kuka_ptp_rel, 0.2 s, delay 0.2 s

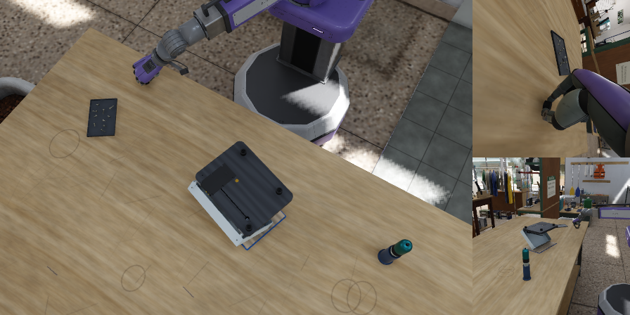R joints 27 82 47 -21 -43 -5, 597 -337 21, -14 -38 -92, 94 -34 -1, 0, tips 15 35 122, 15 64 122, 7 34 79, -8 30 71, -17 31 63. Torso joints 545. Base. Camera 1144 405 1300, -33 -22 -92, -52 85 -2

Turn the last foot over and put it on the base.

PTP_REL {A1 3.17, A2 0.45, A3 6.6, A4 11.68, A5 -2.48, A6 -5.73}
